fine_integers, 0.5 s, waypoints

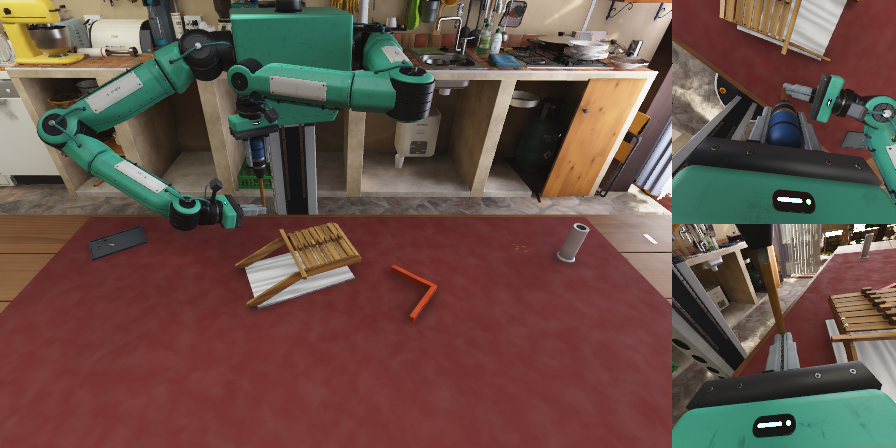R 314 -156 114, -28 92 -28, 96 29 0, 2. L 312 -146 273, 0 0 -100, 29 -96 0, 36. Base. Camera 1194 -165 700, -77 21 -60, 25 97 1
31362,-15632,11449,-11622,-15667,-8687,154,31175,-14567,27309,31026,4616,0,3579,0,0,0

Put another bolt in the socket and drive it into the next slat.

31365,-15633,11677,-11555,-15588,-8734,6,31203,-14530,27472,31006,4618,29,0,1,-3,4
